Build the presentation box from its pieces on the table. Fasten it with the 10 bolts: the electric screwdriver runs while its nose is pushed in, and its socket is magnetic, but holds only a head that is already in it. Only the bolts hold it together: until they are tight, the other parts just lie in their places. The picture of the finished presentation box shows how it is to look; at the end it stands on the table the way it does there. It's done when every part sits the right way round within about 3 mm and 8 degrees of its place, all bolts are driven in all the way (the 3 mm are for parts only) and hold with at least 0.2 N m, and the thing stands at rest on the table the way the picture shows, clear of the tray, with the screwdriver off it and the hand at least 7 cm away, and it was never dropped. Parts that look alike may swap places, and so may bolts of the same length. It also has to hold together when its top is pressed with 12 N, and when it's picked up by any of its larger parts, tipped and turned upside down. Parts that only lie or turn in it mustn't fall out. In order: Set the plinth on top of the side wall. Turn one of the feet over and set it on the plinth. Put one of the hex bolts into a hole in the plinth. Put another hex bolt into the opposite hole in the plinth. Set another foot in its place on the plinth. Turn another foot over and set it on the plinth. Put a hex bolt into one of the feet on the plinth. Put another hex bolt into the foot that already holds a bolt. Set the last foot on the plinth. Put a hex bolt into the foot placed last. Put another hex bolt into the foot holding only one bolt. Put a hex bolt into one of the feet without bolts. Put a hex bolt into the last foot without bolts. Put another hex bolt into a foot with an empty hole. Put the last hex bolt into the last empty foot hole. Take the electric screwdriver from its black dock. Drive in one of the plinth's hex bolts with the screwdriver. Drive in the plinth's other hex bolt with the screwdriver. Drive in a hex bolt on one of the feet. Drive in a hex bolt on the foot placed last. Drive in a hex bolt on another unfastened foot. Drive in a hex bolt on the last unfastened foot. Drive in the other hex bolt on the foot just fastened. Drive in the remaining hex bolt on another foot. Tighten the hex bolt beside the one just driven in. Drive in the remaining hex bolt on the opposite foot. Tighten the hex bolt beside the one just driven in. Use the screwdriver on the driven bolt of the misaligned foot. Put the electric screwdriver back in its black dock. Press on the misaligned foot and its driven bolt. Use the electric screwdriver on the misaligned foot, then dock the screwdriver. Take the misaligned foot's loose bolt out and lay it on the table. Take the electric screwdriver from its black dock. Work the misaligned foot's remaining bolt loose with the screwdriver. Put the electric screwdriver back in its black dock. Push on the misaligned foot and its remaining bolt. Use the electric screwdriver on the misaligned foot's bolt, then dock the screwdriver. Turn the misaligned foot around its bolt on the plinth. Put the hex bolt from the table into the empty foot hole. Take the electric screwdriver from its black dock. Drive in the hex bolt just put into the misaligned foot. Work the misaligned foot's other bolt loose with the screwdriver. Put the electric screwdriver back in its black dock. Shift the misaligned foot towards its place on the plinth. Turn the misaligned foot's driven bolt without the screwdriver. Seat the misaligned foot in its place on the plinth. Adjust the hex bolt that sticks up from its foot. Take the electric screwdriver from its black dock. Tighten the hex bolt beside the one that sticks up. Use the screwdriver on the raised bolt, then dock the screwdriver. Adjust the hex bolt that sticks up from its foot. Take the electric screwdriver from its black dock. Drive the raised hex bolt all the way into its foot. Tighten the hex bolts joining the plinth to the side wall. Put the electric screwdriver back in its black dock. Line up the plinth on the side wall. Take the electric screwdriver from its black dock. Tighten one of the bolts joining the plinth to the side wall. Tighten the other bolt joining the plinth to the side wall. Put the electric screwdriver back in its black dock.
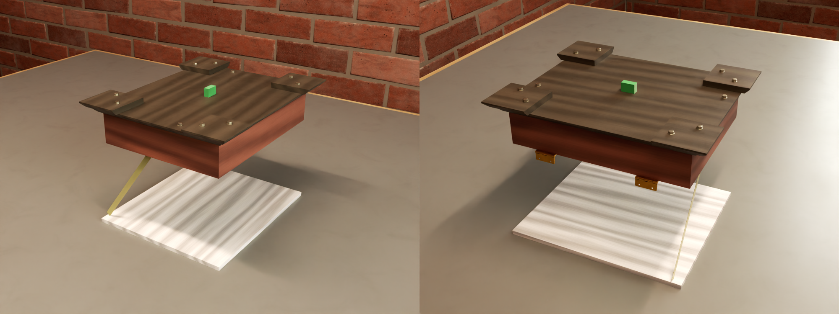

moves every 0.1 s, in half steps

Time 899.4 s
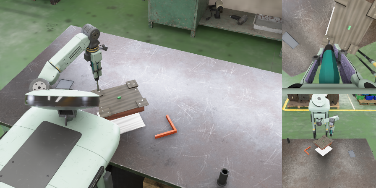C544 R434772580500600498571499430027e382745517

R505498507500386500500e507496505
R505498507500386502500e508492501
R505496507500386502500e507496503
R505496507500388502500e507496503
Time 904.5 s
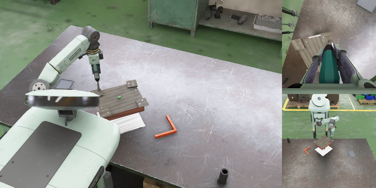C544 R434776583501600500495500600027e381749518

R500500498500614498500
R500500498500614498500e499512508
R500498500498612500500e502498502
R498498500498614500500e504492499
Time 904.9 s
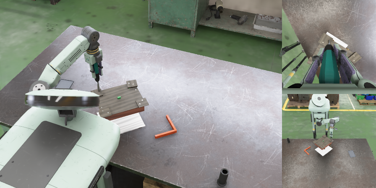C544 R434776583502600500561499579027e380752520

R498498500498614500500
R500498500500612500500e504496501
R500498500500610500500
R502496500500610500500e504492499
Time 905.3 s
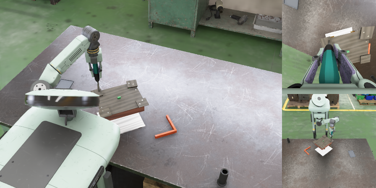C544 R434776583501600499599499512027e381752521

R500496500500614500500e504498501
R500498500500612500500e501490496
R500498498500612500500e500498500
R500498498500610500500e500498500
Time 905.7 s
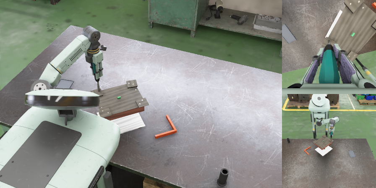C544 R435776583500600499571499429027e381751521

R500498500498612500500e502498500
R500498500498616500500
R500498500498614500500e500496498
R500496498500614500500
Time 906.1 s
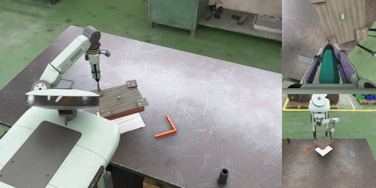C544 R435776583499600499499499400027e381752521

R500498498500614500500e499494494
R500498500500614500500e500500498
R500498500498612500500e500500498
R500498500498614500500e500500498
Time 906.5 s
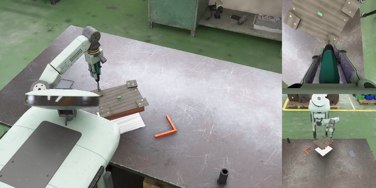C544 R434776583500600500426500433027e381752520

R500498500500612500500e498504500
R500498500500614500500e497498496
R500498500500612500500
R500498500500614500500e499516508
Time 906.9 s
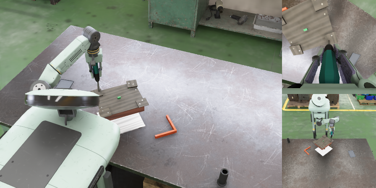C544 R434776583500600501400500506027e380752521

R500498500500590500500
R500498500500546500500
hold
R500498500500502500500
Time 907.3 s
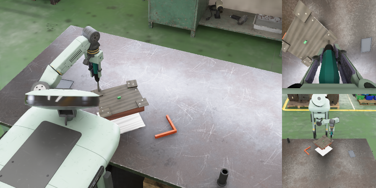C544 R434776583501600501411500545027e380755522

hold
hold
R500502500
R500512500
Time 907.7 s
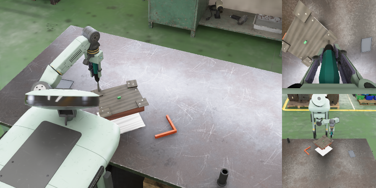C544 R434776583501600500411500545027e381755522

R500514500
R500500500500500500500
R500490500
hold
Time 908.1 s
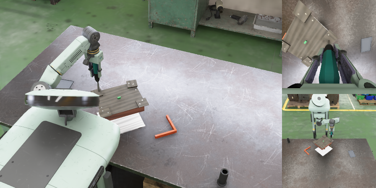C544 R434776583500600501411500545027e380755522

R500498500
hold
R500502500
R500512500
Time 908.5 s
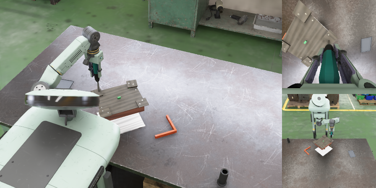C544 R434776583500600501411500545027e380755522

R500514500
R500500500
R500490500
hold
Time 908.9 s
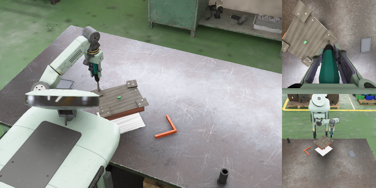C544 R434776583500600501411500545027e380755522

R500498500
hold
R500502500
R500514500
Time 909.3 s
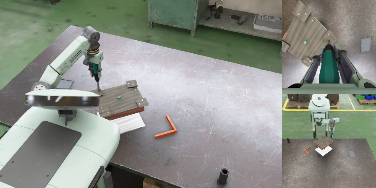C544 R434776583500600501411500545027e380755522

R500516500
R500500500
R500488502
hold
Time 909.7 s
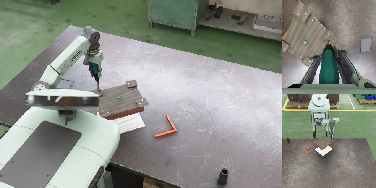C544 R434776583500600500411500545027e381755522

R500498500
hold
R500502500
R500514500
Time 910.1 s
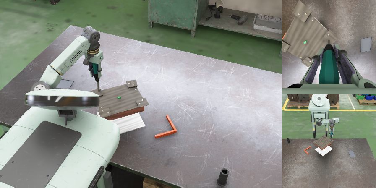C544 R434776583500600501411500545027e381755522

R500516500
R500502500
R500490500
hold
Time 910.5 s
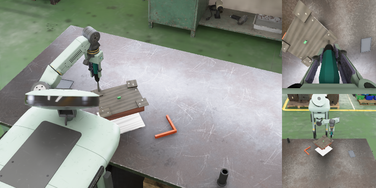C544 R434776583500600501411500545027e380755522

hold
hold
R500500500
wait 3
R500510500
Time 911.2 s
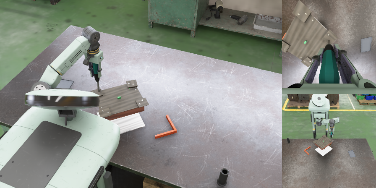C544 R434776583500600501411500545027e380755522

R500522500
R500510500
R500492502
R500492502
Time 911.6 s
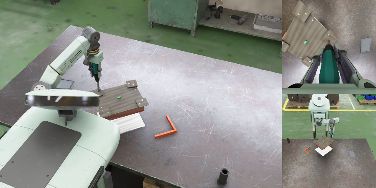C544 R434776583500600501411500545027e380755522

hold
hold
R500500500
R500510500
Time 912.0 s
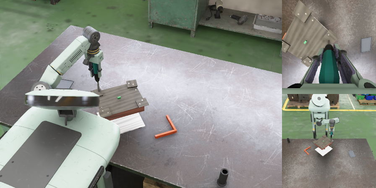C544 R434776583500600501411500545027e381755522

R500520500
R500510500
R500490502
R500490502
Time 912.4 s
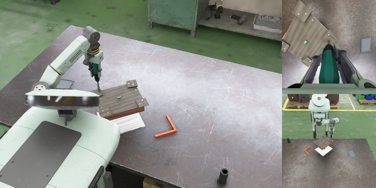C544 R434776583500600500411500545027e381755522

R500498500
hold
hold
hold
hold
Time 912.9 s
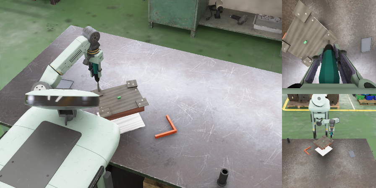C544 R434776583500600501411500545027e381755522

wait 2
R500496500
R500494500
R500490500
hold
R500490498
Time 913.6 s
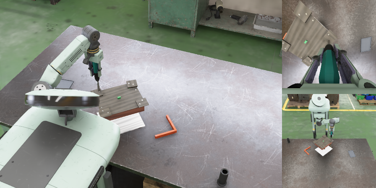C544 R434775583501600501411500545027e381755522

R500494500
R500496500
hold
hold
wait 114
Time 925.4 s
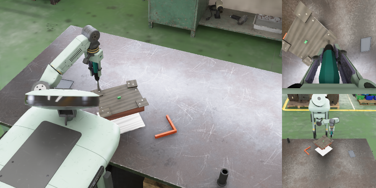C544 R434775583501600501411500545027e381755522

R500492500500496500500
R502488500500488500500
R506484501500466500500
R513486504500442500500
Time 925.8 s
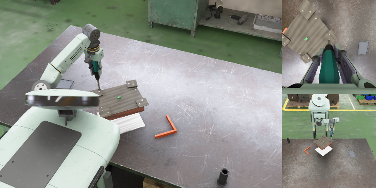C544 R435772583500600501405500530027e382753522

R526490510500416500500e522466496
R537496514500396500500
R549498516500390500500
R560498520502386500500
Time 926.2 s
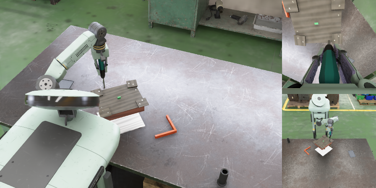C544 R444772586499600500409499459027e388746523

R569496523502386502500
R575496524500384500500e564478528
R577496525500386500500e567488533
R576496528500386500500e567496535
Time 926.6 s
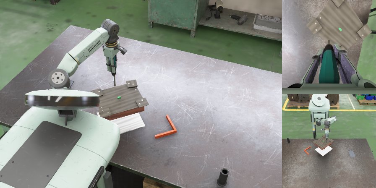C544 R459772591499600498467498406027e401741528

R571494524502386502500e567502533
R565494521502386502500
R554496517502386500500
R543494515502386500500e539498514
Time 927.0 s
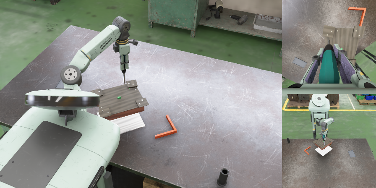C544 R472771595499600498546499411027e414740533

R528496511502392500500
R519498507504402499500
R511498504504424499500e506498499
R506496501502450500500e501512508
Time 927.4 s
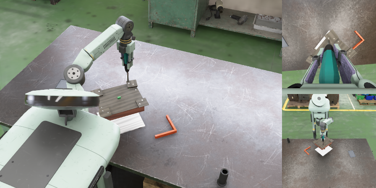C544 R476770597500600500589500455027e418740534

R502498502500476500500
R500498500500492500500
R500498498
hold
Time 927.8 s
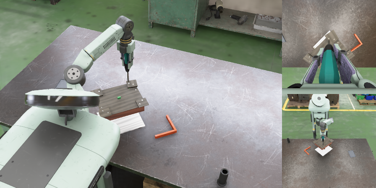C544 R476771597500600500592500461027e418741535

hold
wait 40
R499498506
R496500513
R494502523
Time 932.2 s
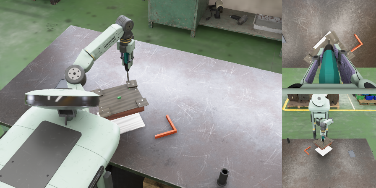C544 R475771599500600499592500461027e419742536

R494502534
R494502538
R494504536498500500500
R495508527
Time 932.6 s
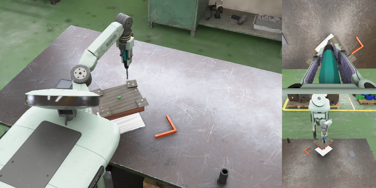C544 R474772606500600498592499461027e425744538

R497514517
R499520508
R500520502
R500518500
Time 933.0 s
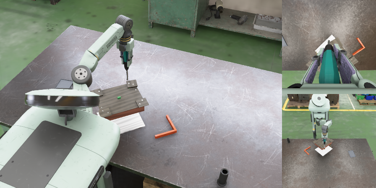C544 R474776608500600498592499461027e425746539

R498510498
R500504498
R502502498
R502500498
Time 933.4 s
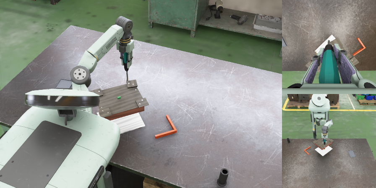C544 R474778607500600498592499461027e424747540

hold
R500496498
R499498496
hold
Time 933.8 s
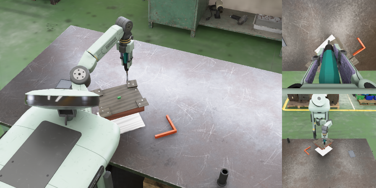C544 R474778607500600499592499461027e423746539

R500498498
R500496498
hold
R499498496
hold
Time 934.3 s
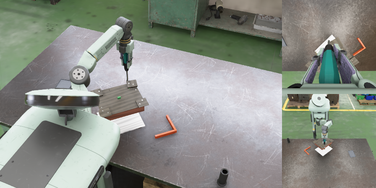C544 R474777607500600499592500461027e422746539

R499498496
R501498496
hold
R501498496
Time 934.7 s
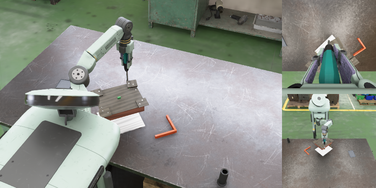C544 R474777607500600500592500462027e422746539

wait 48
R500498498
R500498500
R500498502
R501496504
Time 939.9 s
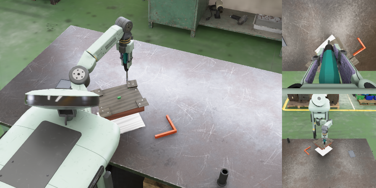C544 R474777607500600499592500461027e423746539

R501492504
R498482502
R500476500
R500472498502506500500
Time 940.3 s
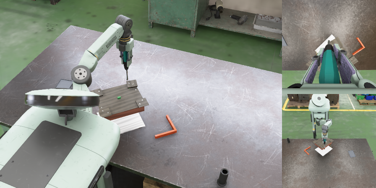C544 R474775607500600498592499461027e425745539

R501476496500512500500
R500482490500528500500
R501490482500544500500
R500494476502556500500
